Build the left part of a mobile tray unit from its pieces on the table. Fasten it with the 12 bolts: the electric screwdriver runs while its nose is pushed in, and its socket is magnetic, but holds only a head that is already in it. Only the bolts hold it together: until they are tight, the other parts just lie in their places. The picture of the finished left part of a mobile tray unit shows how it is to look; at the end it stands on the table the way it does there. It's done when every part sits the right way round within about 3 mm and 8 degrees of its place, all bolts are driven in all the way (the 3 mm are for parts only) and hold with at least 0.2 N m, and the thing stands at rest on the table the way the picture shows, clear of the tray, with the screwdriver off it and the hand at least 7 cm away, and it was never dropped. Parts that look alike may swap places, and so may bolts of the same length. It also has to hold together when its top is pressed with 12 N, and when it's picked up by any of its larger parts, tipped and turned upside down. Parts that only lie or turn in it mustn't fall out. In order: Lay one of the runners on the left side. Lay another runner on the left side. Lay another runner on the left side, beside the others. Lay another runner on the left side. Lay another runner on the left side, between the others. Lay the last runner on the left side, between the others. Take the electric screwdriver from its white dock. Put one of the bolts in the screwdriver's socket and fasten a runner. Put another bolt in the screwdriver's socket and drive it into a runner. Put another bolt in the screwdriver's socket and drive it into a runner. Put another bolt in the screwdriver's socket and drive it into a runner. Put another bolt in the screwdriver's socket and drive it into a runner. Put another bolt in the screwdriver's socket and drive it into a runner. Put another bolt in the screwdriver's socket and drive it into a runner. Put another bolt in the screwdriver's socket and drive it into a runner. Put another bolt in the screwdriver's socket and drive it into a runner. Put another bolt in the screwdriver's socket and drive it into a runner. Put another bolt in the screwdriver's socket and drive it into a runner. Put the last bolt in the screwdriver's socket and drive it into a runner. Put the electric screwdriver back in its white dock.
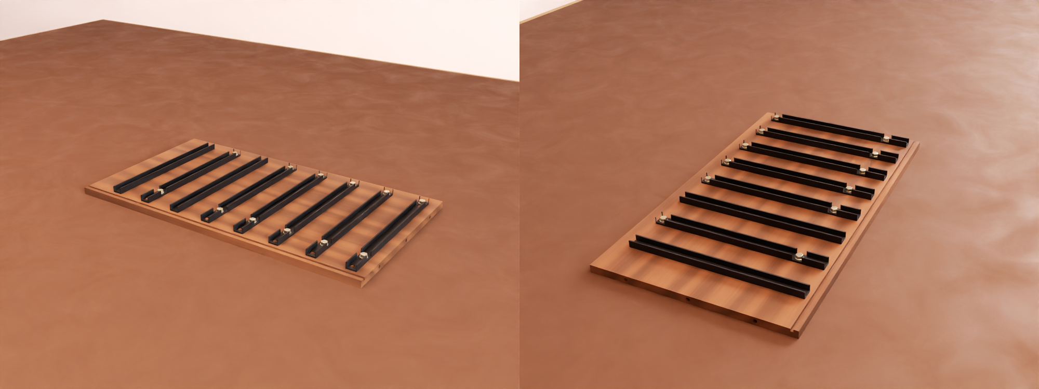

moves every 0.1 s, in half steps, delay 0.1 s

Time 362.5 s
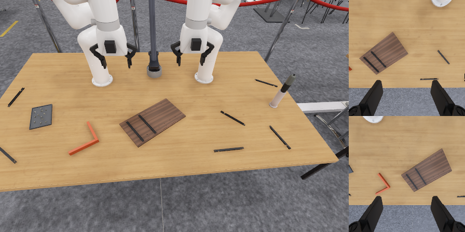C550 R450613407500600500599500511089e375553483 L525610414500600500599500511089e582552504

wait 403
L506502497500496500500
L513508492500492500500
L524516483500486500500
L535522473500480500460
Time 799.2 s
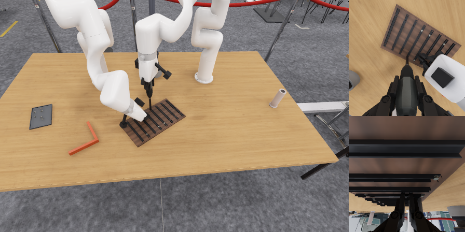C550 R475683402543583536435500576008e414557445 L480645417500600501463501407029e553549486

hold
L502512504
hold
hold
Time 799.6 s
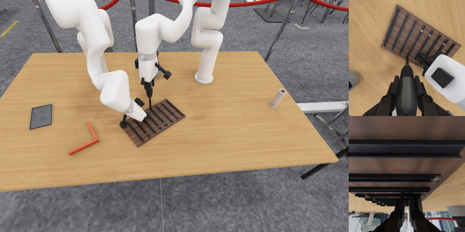C550 R475683402543583536435500576008e414557445 L480645417500600501463501407029e553549486

L502512504
hold
hold
hold
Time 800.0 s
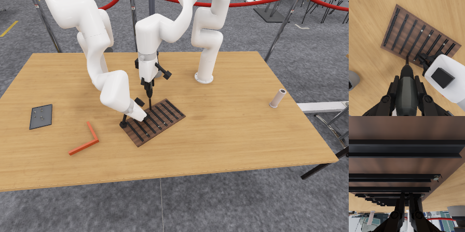C550 R475683402543583536435500576008e414557445 L480645417500600501463501407029e553549486

hold
hold
hold
hold
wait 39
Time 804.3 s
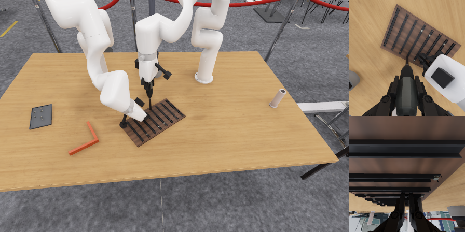C550 R475683402543583536435500576008e414557445 L480645417500600501463500407029e553549486

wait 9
L502510504
L502508504
L501504504
L500498502
L498486500
L498474498
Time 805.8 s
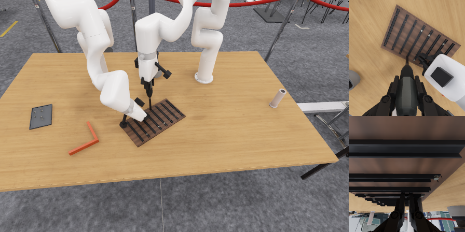C550 R475683402543583536435500576008e414557445 L480644417500600501463501407029e553549487

R499510506 L495460495502504500500
R499508506 L492450487500510500500
R497500506 L492456481500516500500
R497488506 L487454473500524500500
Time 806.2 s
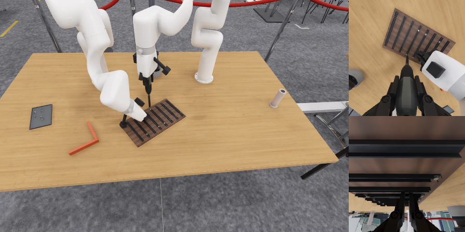C550 R474683402543583536435500576008e414557445 L478635415500600501456500410029e553549487

R488472500 L484460468502530500500
R474462487498500500506 L481462462500534500500
R451466480 L481464458500536500500
R434468476 L480464454500538500500
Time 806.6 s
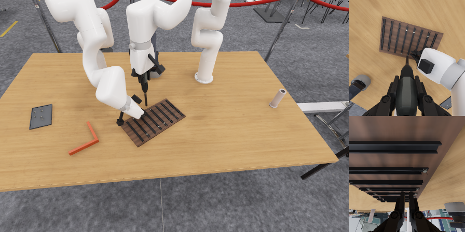C550 R469677401543583536435500576011e410555450 L475627407500600501436501423029e552551479

R418472470 L484468454500536500500
R409478465502500500497 L485470458500536500500
R401482464 L483470458500536500500
R393484467 L480472454500538500500
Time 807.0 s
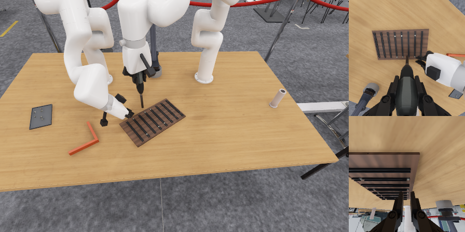C550 R450672394543583536436500576014e405553452 L471621397501600501418501443029e550554469

R392488471500498502507 L480474452500538500500
R392494475498498502500 L478472452500536500500
R394496477497498504500 L478472454498536500500
R393498481497496504500 L478474454498534500500e477538448
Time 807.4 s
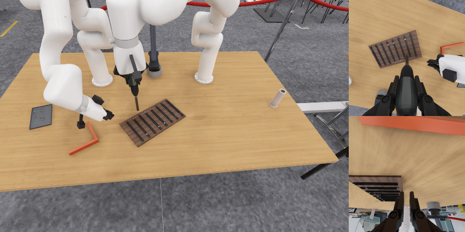C550 R427670389541584535435501576011e401553452 L467615388501600501405501468029e545561458

R393496483495494507500 L485482460500528500500
R388498488495496507500 L490492469500522500500
R384498495493496507500 L490496481500516500500
R391502502495494507500 L495504493500508500500
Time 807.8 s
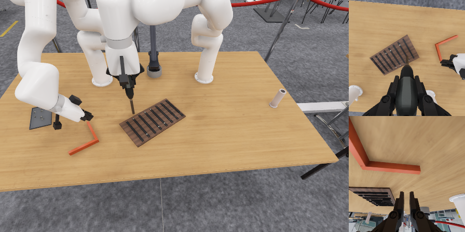C550 R404669386537587532433501574011e397553452 L464613381501600501401501484029e541567450

R392504508495494509500 L498506496
R388504510493494509500 L502504498
R389506514493494509500
R387510514493494507500 L500500500
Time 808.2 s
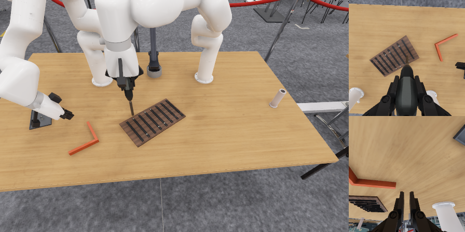C550 R380670388531591529430501571011e393553452 L464615380501600501401501486029e541567450

R392512520493496507500
R392510526493496509500
R407512526495496509500
R414518525495496507500
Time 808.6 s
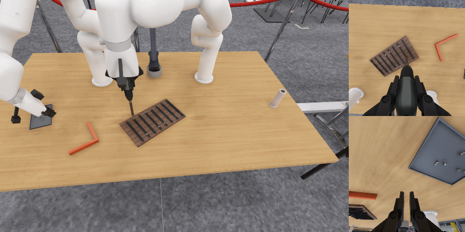C550 R358673393525593526427500569011e390554451 L464615380501600501401501486029e541567450

R430526521497496504500
R453528514497496504500
R473532509
R485530506
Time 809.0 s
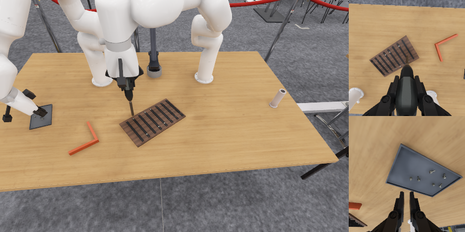C550 R347678396522594524426500567011e387555448 L464615380501600501401501486029e541567450

R496524502
R502514500
R502506500
hold
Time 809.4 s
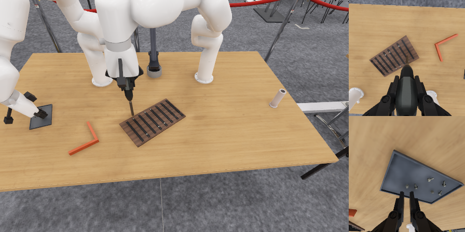C550 R347682397522594524426500567011e386557446 L464615380501600501401501486029e541567450

hold
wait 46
R500502500
R500508502500502500500
R500512502
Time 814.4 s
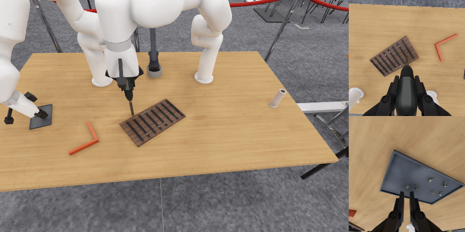C550 R347683397522595524426500567011e386557445 L464615380501600501401501486029e541567450

R500512502
R500508500
R500506500
R500506500
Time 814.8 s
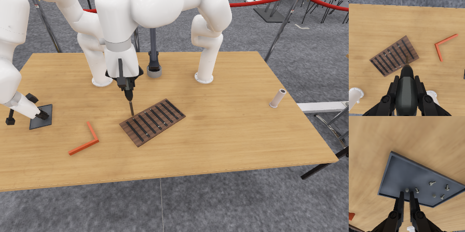C550 R347685397522594524426500568011e386557444 L464615380501600501401501486029e541567450

R500504500500500500495
R500504500500500500495
R500504500500500500495
R502504500500500500493
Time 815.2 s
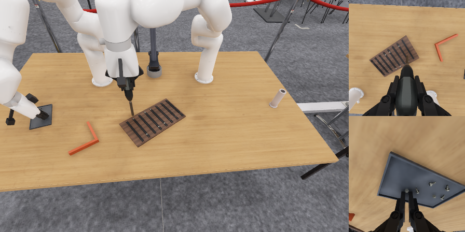C550 R346685397522595524426500568002e385557444 L464615380501600501401501486029e541567450

hold
hold
hold
hold
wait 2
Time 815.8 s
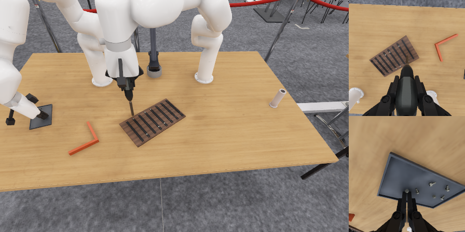C550 R346685397522595524427500568002e386557444 L464615380501600501401501486029e541567450

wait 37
R502500500
R502496500 L502498500500498500500
R502488500 L502496500500492500500
R504478499498498498500 L502492500500484500500
R510470499498496496500 L500490500500476500500
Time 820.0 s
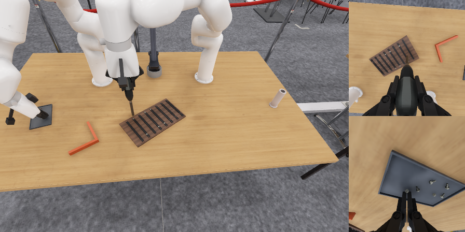C550 R347683397522595524426501567002e386556446 L464614380501600501402501480029e541567450

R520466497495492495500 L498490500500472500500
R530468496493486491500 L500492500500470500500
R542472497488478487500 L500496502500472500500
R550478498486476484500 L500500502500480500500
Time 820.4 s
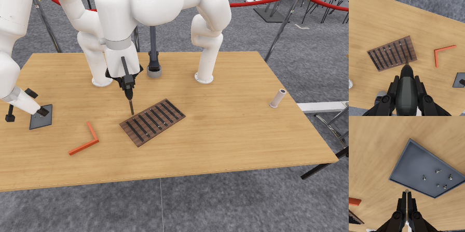C550 R353676397526594521420509559002e388554452 L464613380501600501409501460029e540567451

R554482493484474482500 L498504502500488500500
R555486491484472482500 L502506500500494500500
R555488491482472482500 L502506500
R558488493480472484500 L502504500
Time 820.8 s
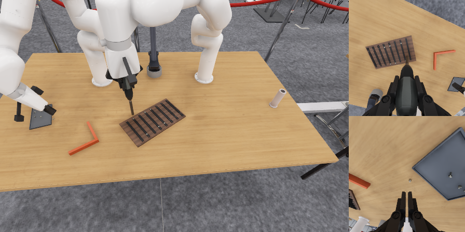C550 R365673395534593515412526540004e390552457 L464614381501600501411501454029e541566451

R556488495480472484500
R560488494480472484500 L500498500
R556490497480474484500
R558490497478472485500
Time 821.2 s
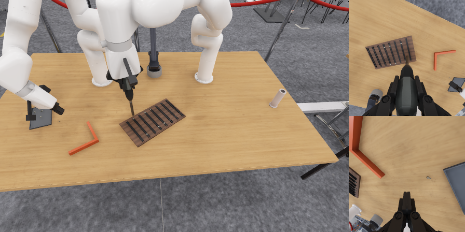C550 R377670394541591509410540517000e392550463 L464615381501600501411501455029e541566451

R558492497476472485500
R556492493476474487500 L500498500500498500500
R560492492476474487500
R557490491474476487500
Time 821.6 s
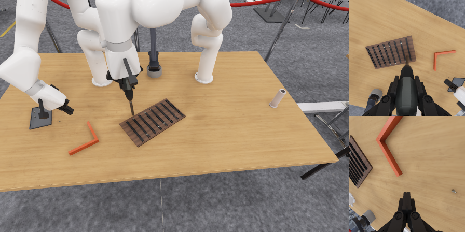C550 R389669392549587503413549491000e394549467 L464615381501600501411501454029e541566451

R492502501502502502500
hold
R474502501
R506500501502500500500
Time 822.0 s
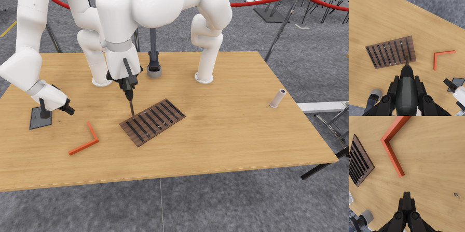C550 R389669392549587503413549492000e394549467 L464615381501600501411501454029e541566451

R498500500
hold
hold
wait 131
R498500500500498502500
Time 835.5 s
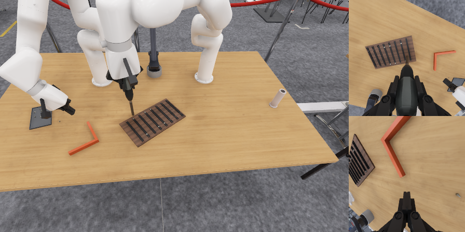C550 R388669392548587504413549493000e394549466 L464615381501600501411501454029e541566451

R496500501499496504514
R492498499497490506511
R486500500495486511500
R478500501492480517500
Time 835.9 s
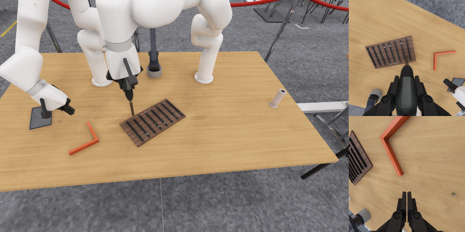C550 R386669392544590505411544486011e394549467 L464615381501600501411501454029e541566451

R474500501492474519500
R470500502493470521500
R468502502495470523500
R466502502495468525500
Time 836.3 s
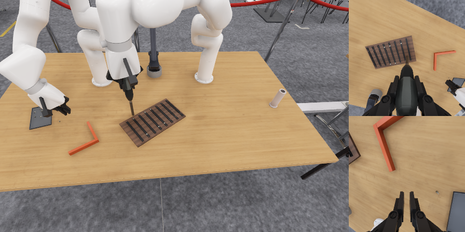C550 R380669393529595507411530466011e395549469 L464615381501600501411501454029e541566451

R466504500497466525500
R468506502499468522500
R470508502499468522500
R470510504499468522500
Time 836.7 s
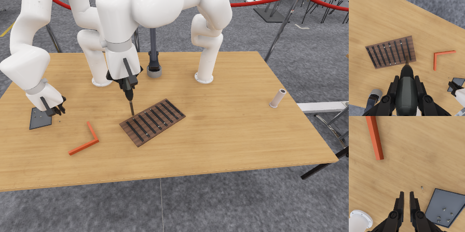C550 R373670393510599510418514445011e395549469 L464615381501600501411501454029e541566451

R472510504501468522500
R470512502503468522500
R472514500505468522500
R474518499507470521500
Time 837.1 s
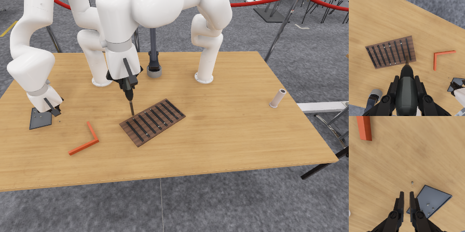C550 R367673394492599512432504427011e395549468 L464615381501600501411501454029e541566451

R480520499506474519500
R482526500506480513500
R486530502503486510500
R492530503501492506500
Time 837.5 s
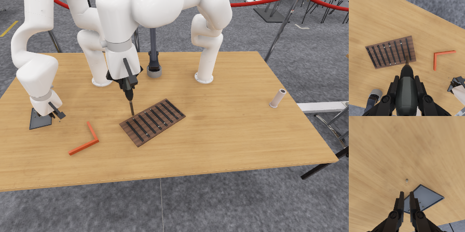C550 R363678394480597514444501417011e394550462 L464615381501600501411501454029e541566451

R499530504501496504500
R500524502500498502500
R500516500
hold
